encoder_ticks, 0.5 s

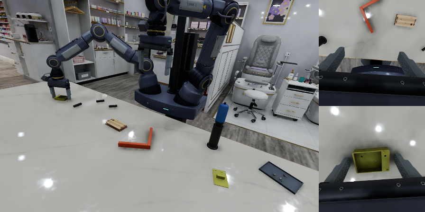R joints 37 43 -2 69 -17 57 -56, 470 -550 774, 0 0 -100, 44 -90 0, 92. L joints -24 19 4 82 -19 89 30, 431 111 1066, 0 0 -100, 0 -100 0, 110. Torso joints 430. Base. Camera 934 430 1192, -79 -44 -43, -52 85 8
2472,2532,2029,2830,1853,2697,1407,92,1772,2262,2093,2984,1833,3059,2391,110,430,0,0,2048

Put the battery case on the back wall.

2472,2533,2029,2828,1854,2699,1406,80,1772,2262,2093,2984,1833,3059,2391,110,430,0,0,2048
